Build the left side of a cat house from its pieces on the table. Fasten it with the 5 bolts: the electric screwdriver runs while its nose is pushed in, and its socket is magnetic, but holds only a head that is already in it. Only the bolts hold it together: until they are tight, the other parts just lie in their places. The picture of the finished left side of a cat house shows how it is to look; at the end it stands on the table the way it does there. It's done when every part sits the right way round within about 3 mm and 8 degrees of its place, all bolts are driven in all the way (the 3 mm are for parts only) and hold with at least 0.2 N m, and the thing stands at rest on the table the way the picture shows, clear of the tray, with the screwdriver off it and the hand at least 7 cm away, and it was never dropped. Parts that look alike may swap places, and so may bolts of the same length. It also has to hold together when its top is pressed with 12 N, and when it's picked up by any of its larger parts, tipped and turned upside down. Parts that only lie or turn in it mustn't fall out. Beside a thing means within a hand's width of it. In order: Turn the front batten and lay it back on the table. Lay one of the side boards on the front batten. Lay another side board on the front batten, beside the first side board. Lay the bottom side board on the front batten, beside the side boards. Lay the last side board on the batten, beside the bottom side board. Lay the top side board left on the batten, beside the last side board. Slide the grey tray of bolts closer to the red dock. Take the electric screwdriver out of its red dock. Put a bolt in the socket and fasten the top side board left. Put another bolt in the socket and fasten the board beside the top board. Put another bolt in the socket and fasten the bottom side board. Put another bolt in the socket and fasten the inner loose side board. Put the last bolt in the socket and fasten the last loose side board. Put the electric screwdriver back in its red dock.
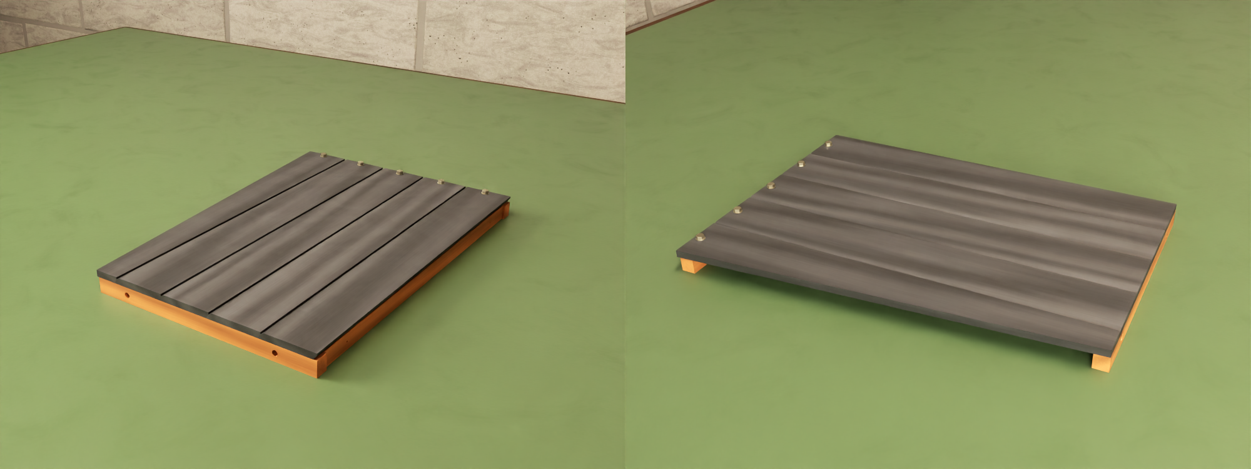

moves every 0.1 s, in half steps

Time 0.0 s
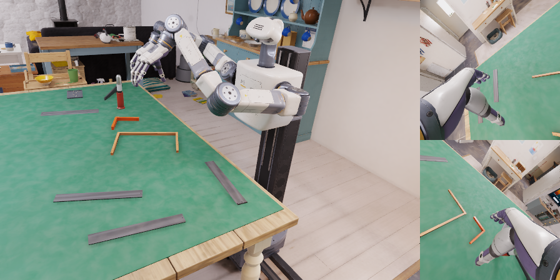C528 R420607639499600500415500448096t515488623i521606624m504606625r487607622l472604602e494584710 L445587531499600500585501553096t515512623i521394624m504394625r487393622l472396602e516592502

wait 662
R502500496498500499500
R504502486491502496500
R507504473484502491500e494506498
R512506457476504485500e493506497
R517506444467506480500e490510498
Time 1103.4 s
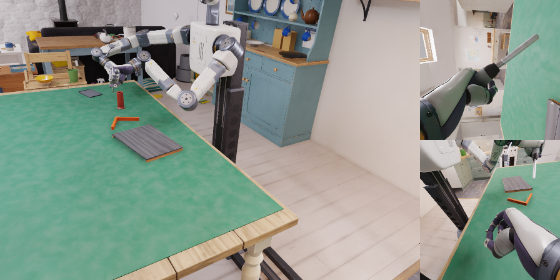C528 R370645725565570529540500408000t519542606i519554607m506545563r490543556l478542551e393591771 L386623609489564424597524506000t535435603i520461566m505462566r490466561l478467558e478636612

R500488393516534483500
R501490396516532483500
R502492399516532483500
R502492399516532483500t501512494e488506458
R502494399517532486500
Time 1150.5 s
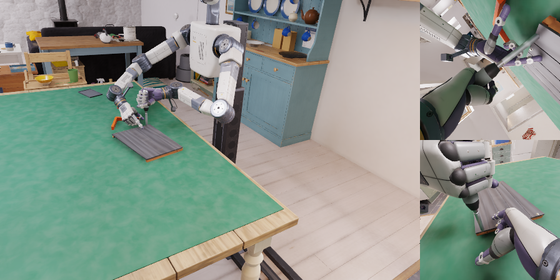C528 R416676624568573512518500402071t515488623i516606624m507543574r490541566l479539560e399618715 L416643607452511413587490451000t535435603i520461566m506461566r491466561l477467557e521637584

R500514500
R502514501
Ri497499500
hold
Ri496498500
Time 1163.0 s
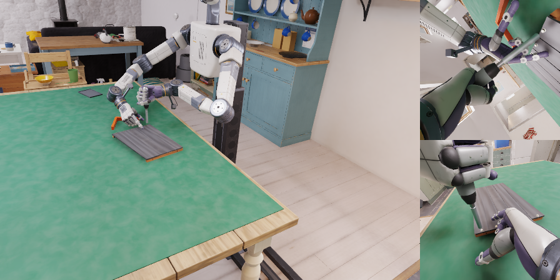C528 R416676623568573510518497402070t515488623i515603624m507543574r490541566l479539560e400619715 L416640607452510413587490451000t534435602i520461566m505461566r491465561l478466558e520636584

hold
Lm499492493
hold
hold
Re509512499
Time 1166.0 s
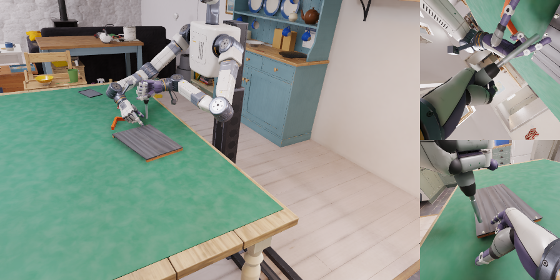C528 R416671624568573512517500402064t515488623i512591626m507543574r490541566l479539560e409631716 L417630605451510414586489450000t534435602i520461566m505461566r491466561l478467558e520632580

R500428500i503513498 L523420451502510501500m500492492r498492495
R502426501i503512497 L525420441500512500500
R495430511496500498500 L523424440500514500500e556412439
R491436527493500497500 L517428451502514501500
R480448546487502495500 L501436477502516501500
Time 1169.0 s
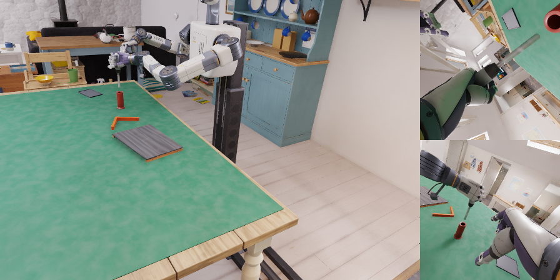C528 R371618743493588452449455427069t515488623i515601625m507543574r490541566l479539560e455614811 L356614680415509448551490415000t534435602i520461566m505461566r490465561l478467558e455609618

R475486574519522521500 L501500498
R480490561516518518500 Ll501494492
R486492544512512514500
R490494528509508508500
R496498514 Lm500493492
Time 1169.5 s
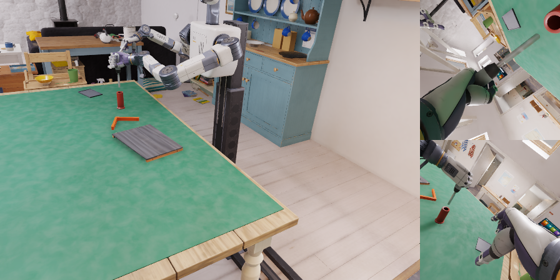C528 R365615757474590466445457429069t515488623i515601625m507543574r490541566l479539560e460615812 L357614680415509448551490414000t534435602i520461566m505461566r491465561l478467558e455609617

Ll500494492
R500500500 Lm500492492
hold
hold
hold
hold
hold
Lm499492492
hold
hold
hold
hold
hold
hold
hold
hold
hold
Lm500492492
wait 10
Ll500494493
hold
hold
Lm500492493
hold
hold
Li501493490m500493493
hold
hold
L500502500
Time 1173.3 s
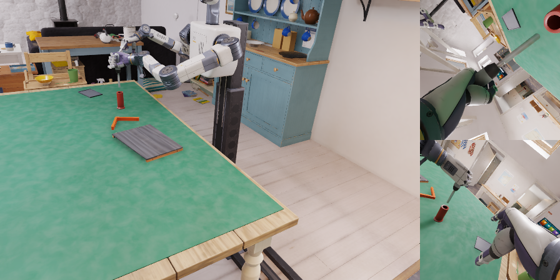C528 R365615758474591467444458428069t515488623i515601625m507543574r490541566l479539560e460615812 L356614680415509448551490414000t534435602i520461566m506461566r491465561l478467558e455609617

L500508500
L500518500
L502526501l500494492
L502530501503500499500
L502528501m499493492
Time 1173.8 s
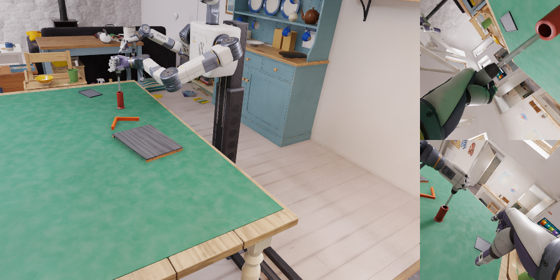C528 R365615758474591467444458428069t515488623i515601625m507543574r490541566l479539560e460615812 L357620680415510448551491414000t534435602i520461566m506461566r491465561l478467558e456612618

L502524501
L500522500
L500526500
L500534500i500492491
L502544501e508516506
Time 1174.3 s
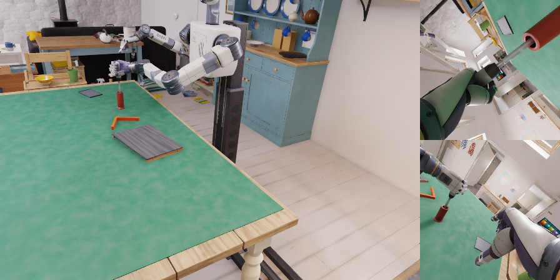C528 R365615758474591467444458428069t515488623i515601625m507543574r490541566l479539560e460615812 L357627680415510448551491414000t534435602i520461566m505462566r491465561l478467558e458616619

L500552500r499492494
L500556500
L502556501
L502548501r499492495
L502538501
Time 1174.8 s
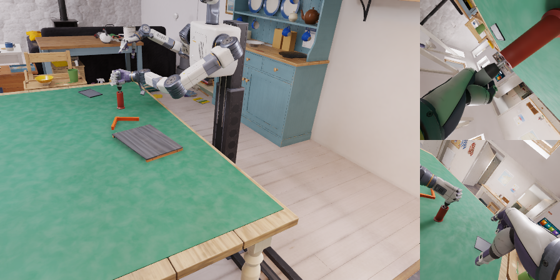C528 R365615758474591467444458428069t515488623i515601625m507543574r490541566l479539560e460615812 L357641680415510448551491414000t534435602i520461566m505462566r491466561l478467558e461622622

L500522500
hold
Lm500493493
hold
Li501493491
hold
Ll501494492
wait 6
Lr499492496
Ll500494493
hold
hold
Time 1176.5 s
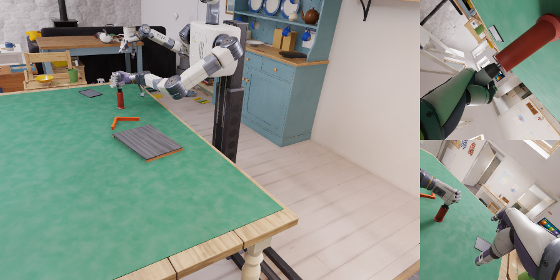C528 R365615758474591467444458428069t515488623i515601625m507543574r490541566l479539560e460615812 L357643680415510448551491414000t534435602i520461566m505461566r491465561l478467558e462623623

hold
hold
hold
hold
Li501492491
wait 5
Lr499492495
hold
hold
hold
Lr498492495
hold
hold
hold
Ll500494492
Lr499492495
Lm500493492
hold
hold
Li500492491
hold
hold
hold
L503500499
L501502498
L500506500502500501500
L500508500
L500510500
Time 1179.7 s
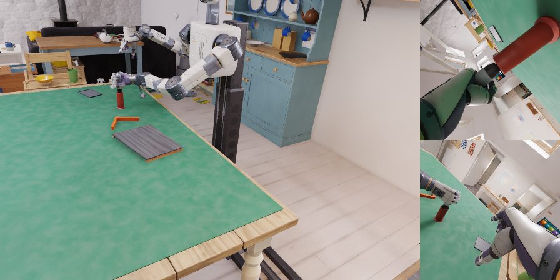C528 R365615758474591467444458428069t515488623i515601625m507543574r490541566l479539560e460615812 L357644680415510449551492414000t534435602i520461566m506461566r490465561l478467558e463624623

L501512498r500492495
L500512500i501493491
L500508500
L500504500r499492495
hold
hold
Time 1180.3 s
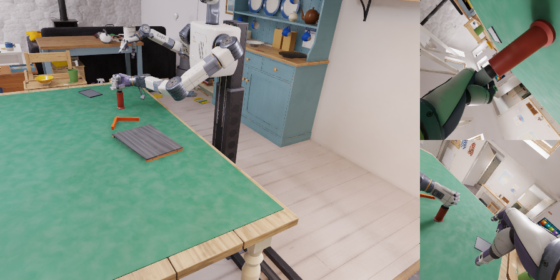C528 R365615758474591467444458428069t515488623i515601625m507543574r490541566l479539560e460615812 L357646680415510448551492414000t534435602i520461566m506461566r491465561l478467558e463625624

hold
Lm499493493
Lr498492495
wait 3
L500500500500500500500i500500499m500499498r500499499l501498499
Lt500506505i500504510m500500502r500498500
Lt498522517i500497538m500498521r500500512l501499502
L501500498t491549524i501468557m499472550r498487542l500498522
Lt485558517i504434547m499440554r495452558l496476545
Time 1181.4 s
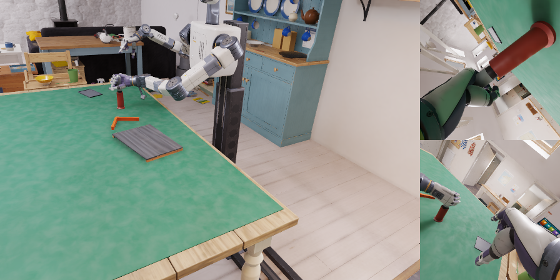C528 R365615758474591467445458428069t515488623i515601625m507543574r490541566l479539560e460615812 L357646680415510448551492414000t533457620i520459605m505460591r491467577l478468565e463625624

Lt487551505i503444521r496430545l492441543
Lt489531497i498463499r497440518l493436521
Lt493517496m500483500r502469500l497459500
Li498492497m500489499r501490498l502483494
Lr501497499l501491496
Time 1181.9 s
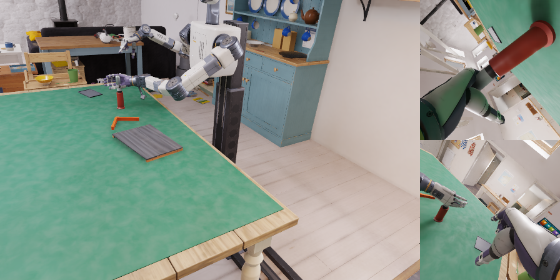C528 R365615758474591467445458428069t515488623i515601625m507543574r490541566l479539560e460615812 L357646680415510448551492414096t516511624i521396625m504397626r487395622l471403606e463625624

Ll501493496
Ll500496498
hold
L504500502
L512500507e500500496
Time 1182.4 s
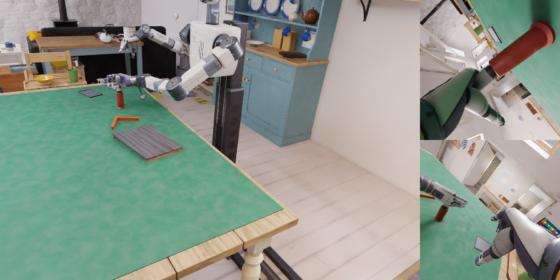C528 R365615758474591467445458428069t515488623i515601625m507543574r490541566l479539560e460615812 L357646680415510448551492415096t515512623i521398625m504394625r487394622l472396602e463625624

L528498516
L541496526
L553496534
L560494539
L562492539e528534512
